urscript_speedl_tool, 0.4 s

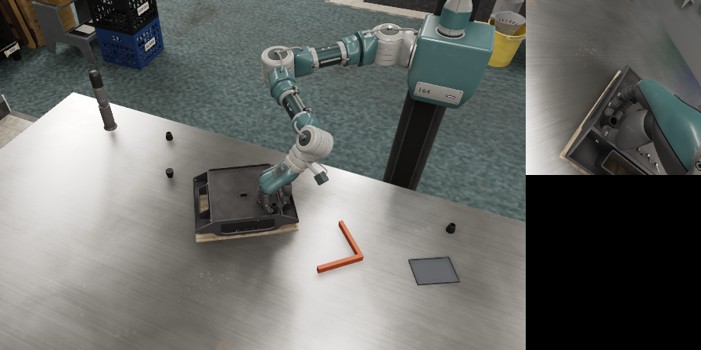R 37 913 786, 0 100 0, -96 0 -28, 14, tips 16 32 124, 24 61 125, 6 63 125, -10 42 57, -22 42 52. Base. Camera 1010, 0 71 70, 100 -1 0

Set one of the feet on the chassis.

speedl(in_tool([0.000, 0.000, 0.000, 0.00, 0.00, 0.00]), a=5)
rq_move(201)
set_thumb([0.000, -0.015, 0.001])
set_index([0.002, 0.013, 0.001])
set_middle([0.000, 0.011, 0.000])
set_ring([0.000, 0.000, 0.000])
set_little([0.000, 0.000, 0.000])
set_base([0.000, 0.000, 0.000])
